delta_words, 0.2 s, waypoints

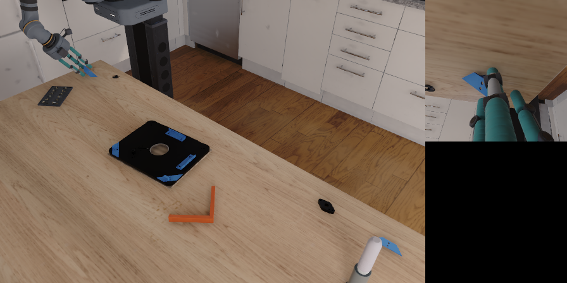R -603 858 1568, 44 83 35, -87 49 -5, 42. Base. Camera 1651, 0 64 77, 100 0 0

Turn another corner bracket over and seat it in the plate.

R right 0 close 17 B500500500
